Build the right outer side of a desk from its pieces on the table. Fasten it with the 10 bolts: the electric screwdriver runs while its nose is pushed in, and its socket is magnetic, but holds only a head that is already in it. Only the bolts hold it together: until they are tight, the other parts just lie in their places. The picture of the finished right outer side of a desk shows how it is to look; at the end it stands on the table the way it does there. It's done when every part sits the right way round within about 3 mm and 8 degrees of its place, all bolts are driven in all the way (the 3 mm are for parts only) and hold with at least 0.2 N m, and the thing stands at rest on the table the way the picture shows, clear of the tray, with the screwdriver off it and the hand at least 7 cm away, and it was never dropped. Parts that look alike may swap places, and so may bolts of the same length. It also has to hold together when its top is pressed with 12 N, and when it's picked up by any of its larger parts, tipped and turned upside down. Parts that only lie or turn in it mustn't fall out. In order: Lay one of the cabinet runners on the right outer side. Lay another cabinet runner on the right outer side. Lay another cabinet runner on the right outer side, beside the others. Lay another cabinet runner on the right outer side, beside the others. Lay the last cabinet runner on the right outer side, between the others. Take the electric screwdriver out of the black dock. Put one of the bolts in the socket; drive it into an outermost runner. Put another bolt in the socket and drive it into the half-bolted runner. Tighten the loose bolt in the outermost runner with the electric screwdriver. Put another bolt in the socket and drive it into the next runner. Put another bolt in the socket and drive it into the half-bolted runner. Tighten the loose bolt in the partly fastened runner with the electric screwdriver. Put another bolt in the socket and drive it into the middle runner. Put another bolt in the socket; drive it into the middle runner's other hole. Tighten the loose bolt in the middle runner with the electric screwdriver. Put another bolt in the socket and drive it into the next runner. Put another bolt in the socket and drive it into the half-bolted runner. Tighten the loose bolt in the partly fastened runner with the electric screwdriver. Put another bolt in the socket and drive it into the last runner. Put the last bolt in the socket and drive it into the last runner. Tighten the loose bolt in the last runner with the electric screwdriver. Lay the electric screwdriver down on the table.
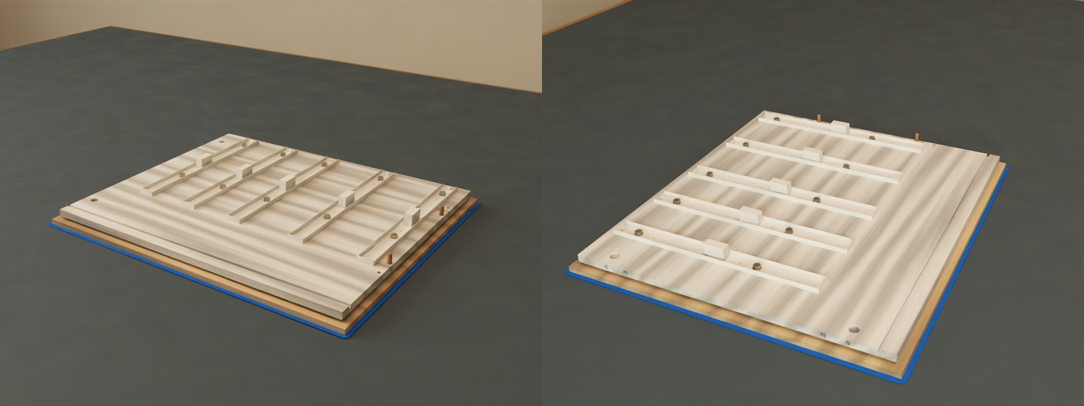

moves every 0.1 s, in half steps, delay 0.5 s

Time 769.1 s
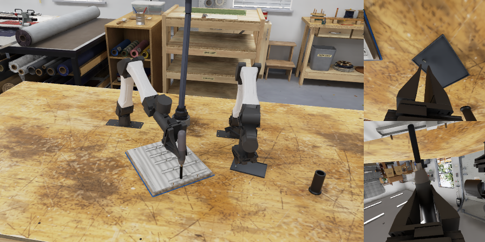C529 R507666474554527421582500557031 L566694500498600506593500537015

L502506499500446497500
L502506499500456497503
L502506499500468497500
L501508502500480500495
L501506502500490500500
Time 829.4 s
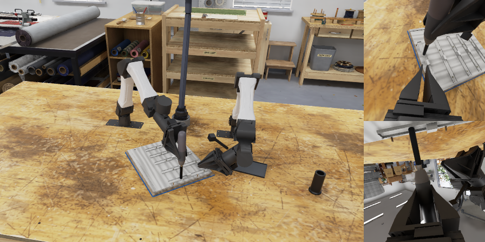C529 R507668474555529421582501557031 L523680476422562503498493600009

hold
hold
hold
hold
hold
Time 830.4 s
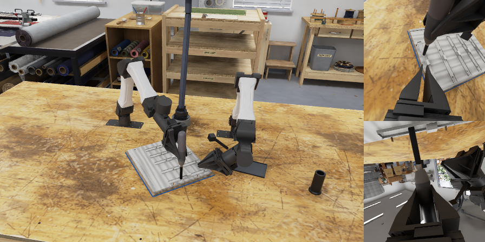C529 R507668474555529421582501557031 L523680476422562503498493600009

hold
hold
hold
hold
hold
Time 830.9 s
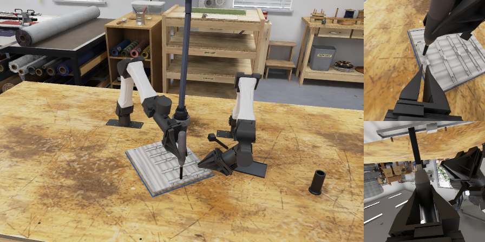C529 R507668474555529422581501558031 L523680476422562503498493600009

R479570529529502517500
R487540516517502510500
R495516506508502504500
R500494497502502499500
R503486493498502497500
R501488494
R501490494
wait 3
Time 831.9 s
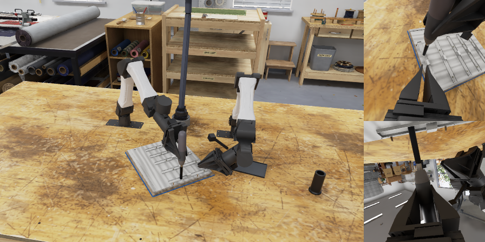C529 R508667474555528421581501558031 L523680476422562503498493600009

hold
hold
hold
hold
hold
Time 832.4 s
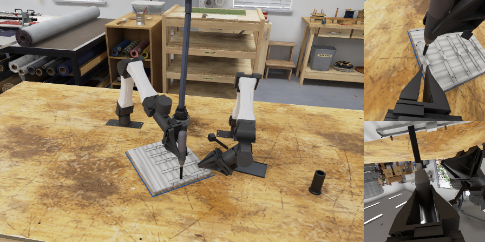C529 R507667474555528421582501558031 L523680476422562503498493600009

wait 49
R501486494 L500500500499502498505
R503472491491502494500 L506500501495504496500
R506458488489502491500 L513500501488508494500
R505450487 L521498502479514488500
R506442488 L529496504470522485500
R505436489 L538494505461530479500
R505438489 L543494506456536475506
R502446489491502494500 L551492506453542472500
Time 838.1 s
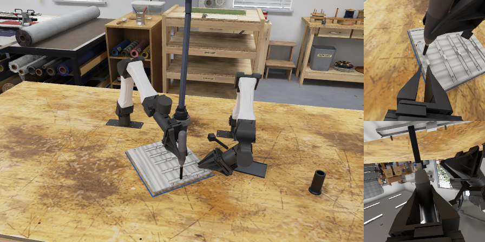C529 R508666474555528421582501558031 L523680475422563502498494600014

R498452490493502497500 L553492509452546470503
R484458491497504500500 L555492513453550467500
R467464491501506504500 L555492513457550467504
R445470492505510511500 L554490514459552465500
R428476494511512516500 L551490513462554466504
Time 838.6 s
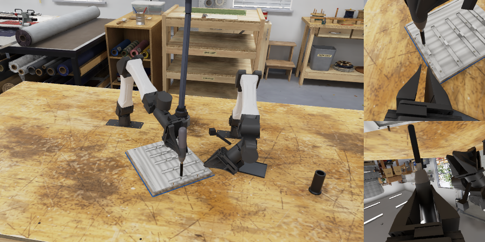C529 R507661473555528421582501557031 L530680476432573499518518597020

R411488499514514520500 L550490516465554464500
R402498503517514520500 L550492516469554463503
R395504507518514522500 L551492518471556462500
R393506511520514522500 L551494518473558461504
R394508516522512521500 L550492516475556461500
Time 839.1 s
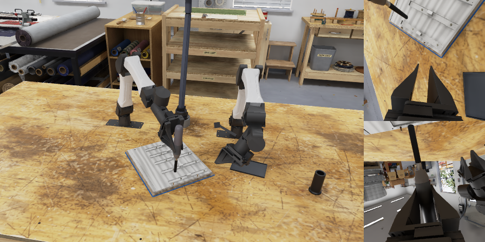C529 R501659474550538422584503555031 L542678479451587493560539570027

R396512522524512520500 L546492517481554462500
R399514527525512522500 L539492514487546468500
R402518532527510521500 L531494513491538472500
R409520537528510519500 L523496508493528480500
R415522542529510517500 L515496507495518486505
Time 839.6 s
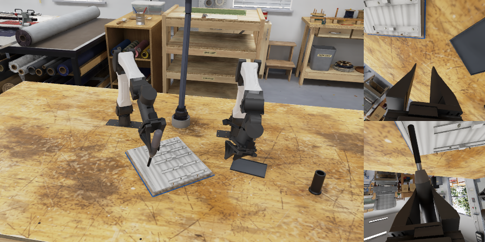C529 R477664478531563429588510547031 L554676483474596485592529526038

R416522547530508515500
R416520551530508515500 L503498500
R421522558533508516500
R424522563535508515500 L500500500499502498500
R431520565537506511500
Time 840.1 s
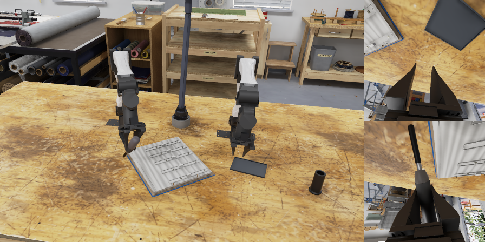C529 R453671488512584447590514542031 L562675485492598480599506489038

R438518568538506510500
R441520573538506510500 L502498499500500500503
R443522579539506507500
R450522582538504505500
R454520581539504504500 L500500500500500500494
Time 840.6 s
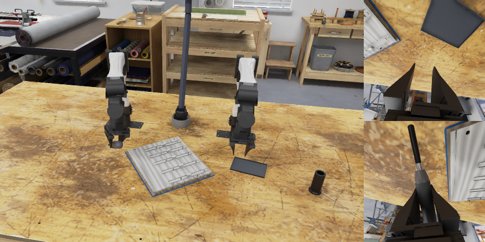C529 R434678502498596474591513540031 L563674486494598480599503486043

R464524574536504502500
R471528564530504501500
R478536549523502501500
R485540535517500500500
R490540521510500500500
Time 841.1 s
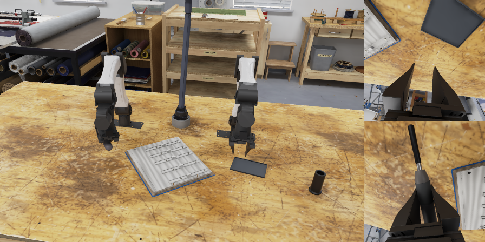C529 R421683519492600505592505539031 L563674486494598480599503486046

R493534515
R495524511
R498514511
R499506508
R497500509
